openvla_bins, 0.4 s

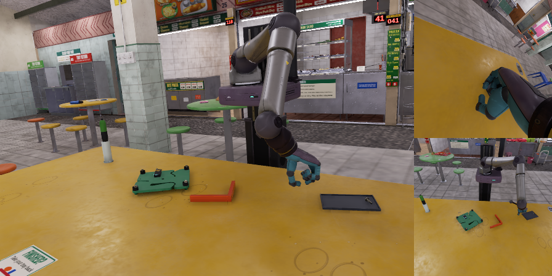R 293 148 984, 10 98 18, 94 -15 29, 7, tips 18 31 106, 18 62 108, 6 43 74, -10 40 66, -21 39 59. Base. Camera 421, -8 -97 -22

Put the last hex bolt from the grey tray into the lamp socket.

193 131 92 127 144 132 18 128 128 128 128 128 128 128 128 128 128 128 128 128 128 128 128 128 128
